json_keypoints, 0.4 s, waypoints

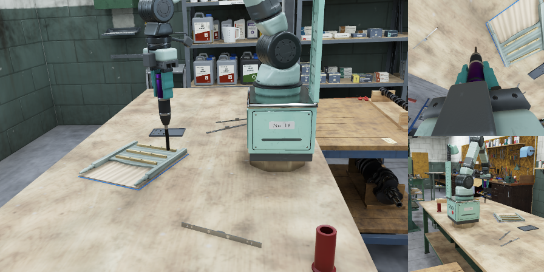R 329 225 1061, 0 0 -100, 75 -66 0, 34. Camera 81 1213 1284, 13 -93 -33, -99 -12 -5
{"arm": {"points": [329.3, 225.1, 1180.7, 309.0, 242.5, 1060.6, 349.6, 206.5, 1060.8]}}

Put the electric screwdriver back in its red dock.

{"arm": {"points": [226.2, 351.0, 1185.4, 211.3, 367.4, 1065.4, 240.5, 334.2, 1065.4]}}
